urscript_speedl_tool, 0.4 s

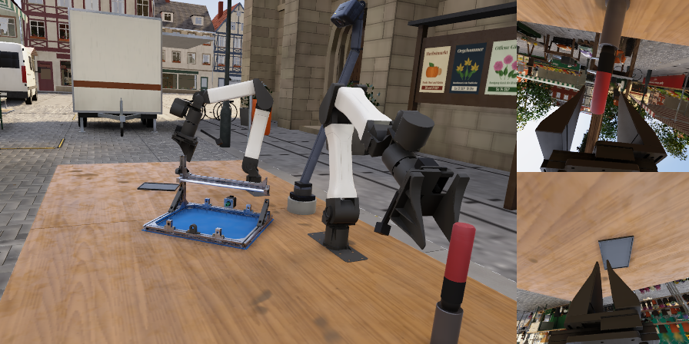R -266 291 1530, -34 94 -1, 5 0 -100, 13. L 310 233 597, 18 42 -89, 98 1 20, 58. Camera 408, 1 21 98, 100 -5 0

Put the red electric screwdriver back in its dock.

halt
